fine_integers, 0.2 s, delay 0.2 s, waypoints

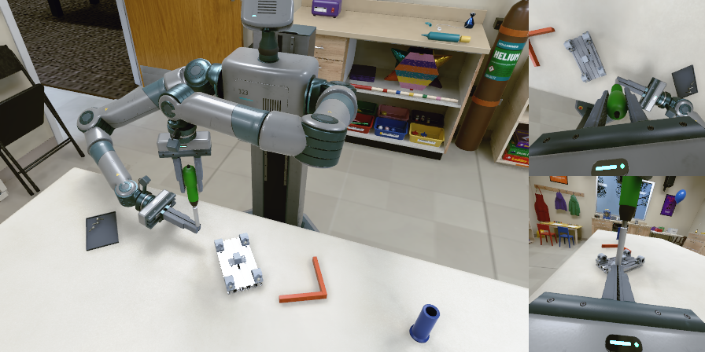R 486 -80 67, 9 98 -16, 100 -9 0, 2. L 488 -70 237, 0 0 -100, 43 -90 0, 36. Base. Camera 1135 379 889, -73 -27 -63, -35 94 1
48639,-8015,6737,-14021,-12772,-11922,222,48785,-6988,23708,30633,6913,-23,3615,0,0,0

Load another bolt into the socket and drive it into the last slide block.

48680,-8082,6829,-13956,-12777,-11966,0,48696,-6999,23929,30583,6860,-31,2648,14,-23,4
